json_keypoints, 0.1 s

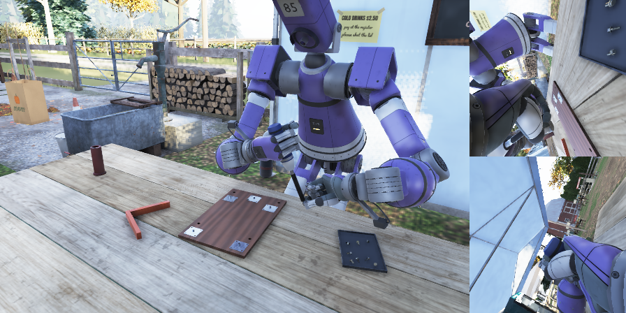R 477 132 289, -55 72 42, 82 57 8, 0, tips 35 66 101, 20 38 67, 5 37 67, -9 34 61. L 484 144 94, 38 -80 -47, 92 38 9, 0, tips 18 -40 106, 20 -53 108, 7 -45 63, -10 -43 56. Base. Camera 1186 430 498, -77 -54 -35, -58 82 0
{"right": {"points": [542.5, 45.2, 238.5, 468.4, 126.2, 288.0, 484.7, 137.6, 289.7], "thumb": [34.6, 65.6, 101.4], "index": [20.4, 38.2, 67.4], "middle": [5.4, 37.4, 67.0], "ring": [-9.2, 34.1, 61.3]}, "left": {"points": [439.0, 240.1, 149.8, 493.2, 147.7, 94.8, 474.8, 140.1, 93.0], "thumb": [18.1, -40.3, 106.0], "index": [19.9, -52.8, 107.8], "middle": [6.6, -44.5, 63.4], "ring": [-10.3, -43.1, 56.3]}, "base": [0.0, 0.0, 0.000]}

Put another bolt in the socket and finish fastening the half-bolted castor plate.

{"right": {"points": [541.8, 45.8, 238.6, 467.6, 126.7, 288.1, 483.9, 138.2, 289.7], "thumb": [33.3, 68.8, 99.6], "index": [21.7, 45.2, 57.4], "middle": [5.5, 43.5, 58.0], "ring": [-10.0, 44.0, 54.2]}, "left": {"points": [440.6, 237.6, 153.7, 495.0, 145.2, 98.9, 476.5, 137.6, 97.0], "thumb": [18.3, -45.6, 103.1], "index": [20.5, -46.7, 104.5], "middle": [6.6, -45.5, 62.5], "ring": [-10.3, -43.6, 55.7]}}
